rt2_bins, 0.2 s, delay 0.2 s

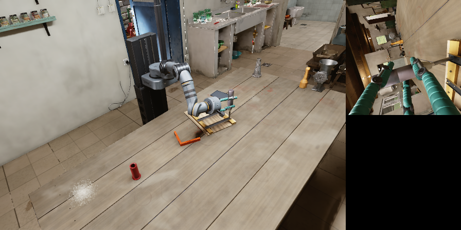R 681 86 927, 19 96 -22, 45 -28 -85, 52. Base. Camera 1296 -894 1657, -64 51 -58, 67 73 -10

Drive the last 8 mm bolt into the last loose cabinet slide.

0 128 128 128 128 128 128 230 128 128 128
